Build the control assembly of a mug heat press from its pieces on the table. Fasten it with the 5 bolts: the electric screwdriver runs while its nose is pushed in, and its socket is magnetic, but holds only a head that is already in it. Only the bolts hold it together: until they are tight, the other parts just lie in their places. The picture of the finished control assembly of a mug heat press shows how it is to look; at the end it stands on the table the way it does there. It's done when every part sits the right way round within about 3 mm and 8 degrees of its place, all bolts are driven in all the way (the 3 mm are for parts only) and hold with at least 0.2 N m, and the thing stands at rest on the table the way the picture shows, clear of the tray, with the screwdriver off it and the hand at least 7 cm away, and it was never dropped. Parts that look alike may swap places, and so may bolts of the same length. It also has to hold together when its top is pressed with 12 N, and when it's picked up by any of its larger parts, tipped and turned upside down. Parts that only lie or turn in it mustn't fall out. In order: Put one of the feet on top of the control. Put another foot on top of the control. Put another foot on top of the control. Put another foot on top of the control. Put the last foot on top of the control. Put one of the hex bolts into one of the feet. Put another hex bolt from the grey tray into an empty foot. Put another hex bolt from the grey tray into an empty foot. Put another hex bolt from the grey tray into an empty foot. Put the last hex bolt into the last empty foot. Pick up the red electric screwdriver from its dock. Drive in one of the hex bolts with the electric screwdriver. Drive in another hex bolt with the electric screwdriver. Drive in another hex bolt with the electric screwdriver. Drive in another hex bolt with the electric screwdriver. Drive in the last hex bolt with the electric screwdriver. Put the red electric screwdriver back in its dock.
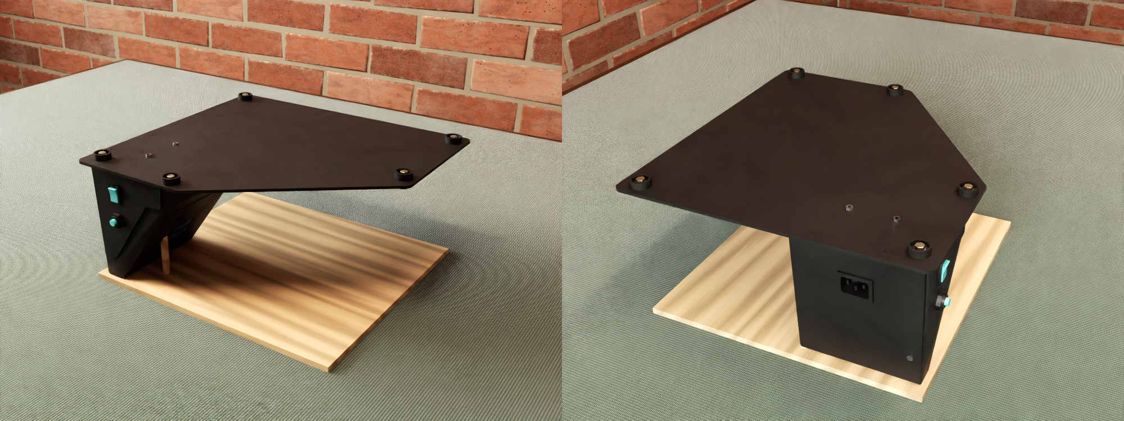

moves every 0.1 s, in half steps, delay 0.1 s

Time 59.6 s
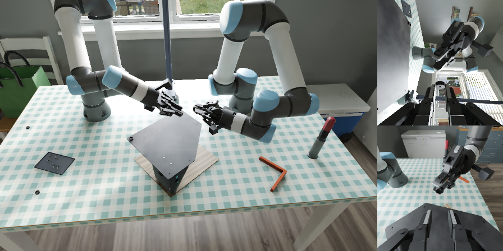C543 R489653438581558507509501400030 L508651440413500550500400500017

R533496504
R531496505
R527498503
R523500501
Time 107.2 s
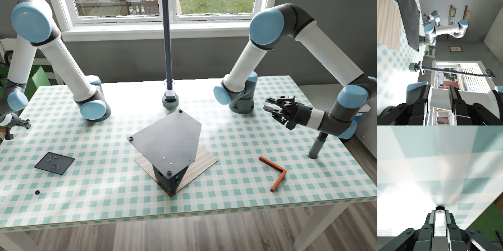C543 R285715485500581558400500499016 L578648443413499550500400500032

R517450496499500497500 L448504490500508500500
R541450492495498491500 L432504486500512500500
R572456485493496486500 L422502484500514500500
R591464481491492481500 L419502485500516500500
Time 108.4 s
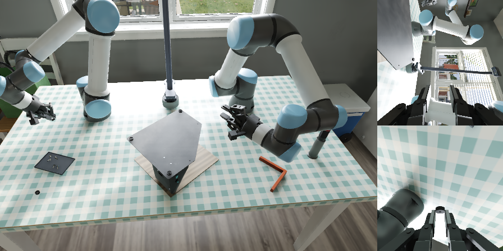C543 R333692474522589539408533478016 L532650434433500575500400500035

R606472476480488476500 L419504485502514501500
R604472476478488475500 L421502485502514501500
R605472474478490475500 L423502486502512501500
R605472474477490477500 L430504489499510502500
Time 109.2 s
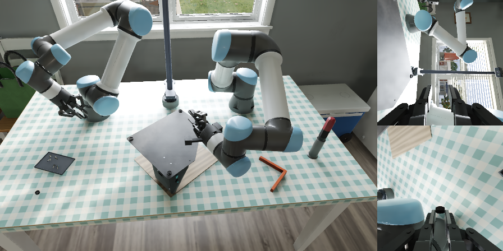C543 R380679463545588516427546449016 L501652429450500587500400500031

R605472474473490482500 L482500507
R605472474471492481500 L489500506
R603472475470492483500 L494500504
R603472473470492483500
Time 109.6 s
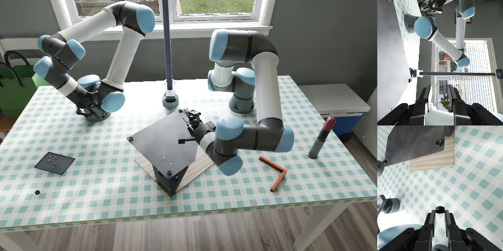C543 R403673457554584504438543435016 L496652431450500587500400500031

R605470474470492485500 L498500499
R607470474469492486500
R607472474469492486500
R605472474469492486500
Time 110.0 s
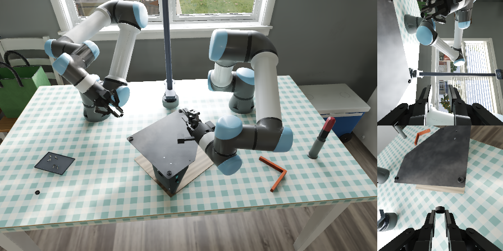C543 R426667451562578491447533422016 L495652431450500587500400500031

R605470474467494486500
R606468476466494488500
R606470481466494488500
R605470480468496488500
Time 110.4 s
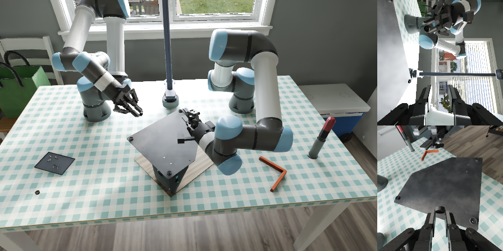C543 R448661445568570478454518413016 L496652431450500587500400500031

R600472480470496489500
R586476483477498492500
R569482486485498494500
R550486489
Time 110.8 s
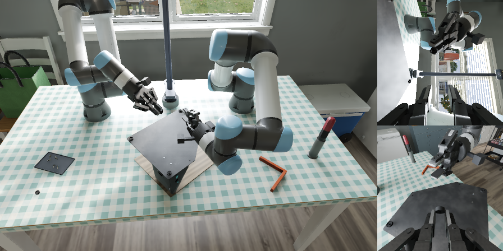C543 R469655441572561467457502410016 L495652431450500587500400500031

R534492491497500497500
R522494494
R512496497
R505498498
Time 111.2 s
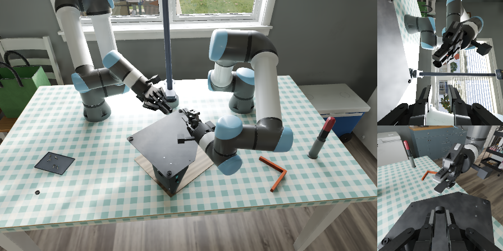C543 R478652439573558465457500410016 L496652431450500587500400500031

hold
hold
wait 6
L497500503
L483502510
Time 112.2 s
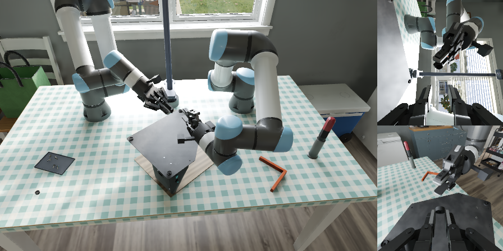C543 R478652439574558465457500410016 L496652431450500587500400500031

L469504515
L468502514
L473500512
L478500510
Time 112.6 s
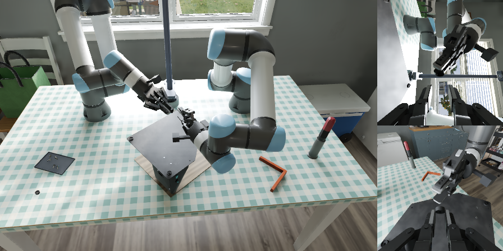C543 R478652439574558465457500410016 L490652434450500587500400500031

L479502508
L484502506
L491500505
hold
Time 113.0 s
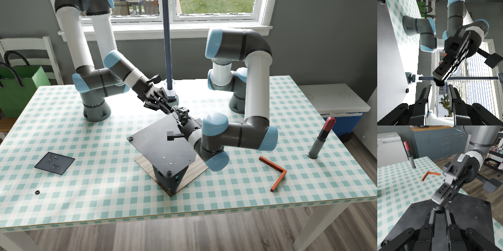C543 R478652439574558465457500410016 L486652436450500587500400500031

hold
L500500500500500500479
hold
hold
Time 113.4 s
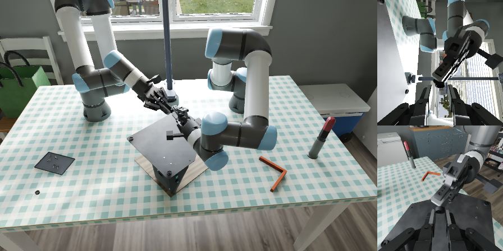C543 R478652439574558465457500410016 L485652436450500587500400500017

hold
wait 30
R501500498500500500516
hold
hold
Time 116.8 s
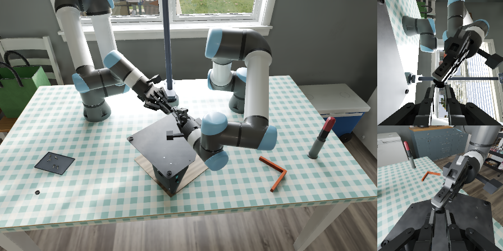C543 R478652439574558465457500410017 L486652436450500587500400500017

hold
R494500504 L503500497
R481500509 L514500493
R463502510 L524502491499502497500
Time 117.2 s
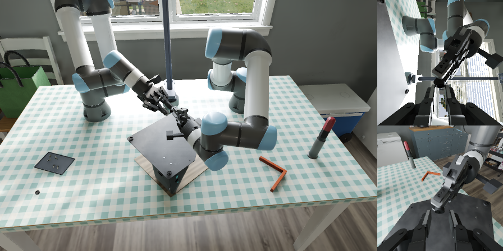C543 R478652439574558465457500410032 L486652436450500587500400500017

R445510502506500502500 L527504492498504490500
R432518490515502505500 L525506498495508482500
R425526476525504507500 L520508504490512478500
R421530466531506509500 L517508507489512476500
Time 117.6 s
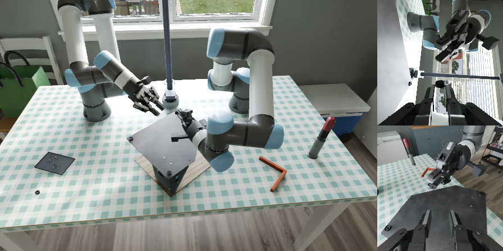C543 R467654439573561468457504410032 L491653434453505588493400502017

R417530464534506512500 L515510511490512474500
R419530465534506512500 L515512515488510473500
R419530465533508514500 L514514517487510475500
R419532465535510515500 L514512517487510475500
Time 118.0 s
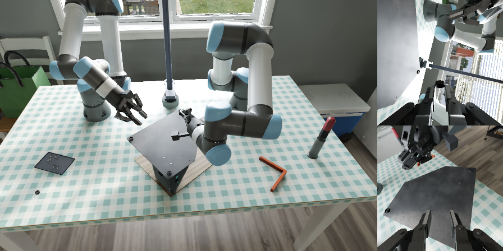C543 R449661432567571481452523415032 L495656437463520591474404511017

R417532464534510517500 L514512519487508475500
R418532462533510519500 L512512518485508474500
R418530462533510519500 L513514516485508474500
R418532462533510519500 L513514516485506474500
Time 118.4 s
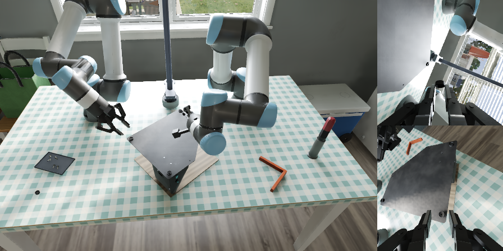C543 R431668425558581496443537427032 L498658441474535590458412522017

R416532462531510520500 L513512516485506474500
R418532462530510522500 L513512516483506475500
R417534464529512523500 L513514516483506475500
R416534463528512525500 L513512516483504475500
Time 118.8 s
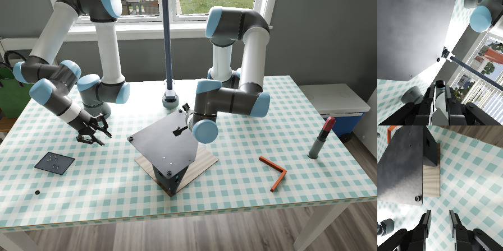C543 R413674417548587511432544441032 L501662444486548586443425533017

R417532464528512525500 L513512516483504475500
R416532462526512525500 L513512516482504477500
R418532462526512526500 L513512516482504477500
R418532462525512528500 L513510516480502476500
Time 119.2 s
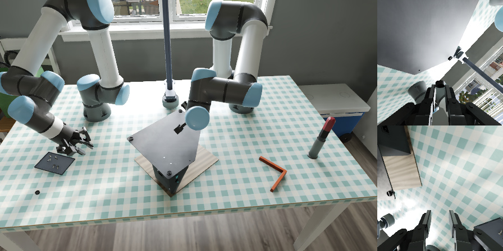C543 R395681409534590526420542457032 L504665448499561580431442543017

R418532462523512527500 L513512516480502476500
R418532462522512529500 L512514518481502479500
R415534461522514529500 L514514519479502478500
R415532459520512530500 L514516517479502478500
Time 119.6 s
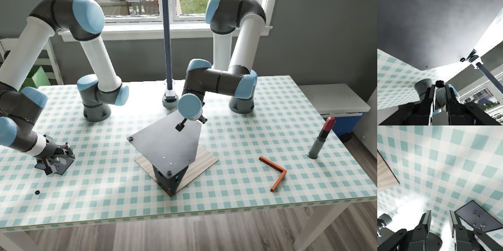C543 R377687402520590539409532472032 L506667452511570570423461551017

R417532460519512532500 L511516516479500478500
R421530461519510532500 L510514513478500480500
R421532461517510531500 L508514508476500481500
R426534466514508528500 L507516505477500482500
